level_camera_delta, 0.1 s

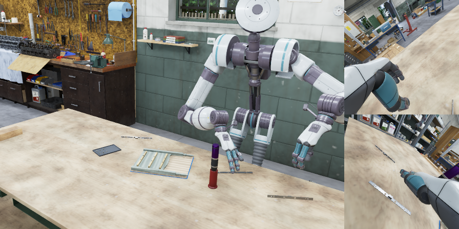R 319 795 1500, 1 100 1, 17 1 -99, 35, tips 72 128 92, 38 177 120, 6 189 126. L 550 575 1118, 1 100 3, 72 -3 69, 57, tips 22 -19 153, 33 -96 155, 9 -96 155. Base. Camera 1608, 1 33 94, 100 -3 0

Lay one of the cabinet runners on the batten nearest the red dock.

R501494482500507501500i500500500m500500500 L500500500500500500501t500500500i500501500 B500500500
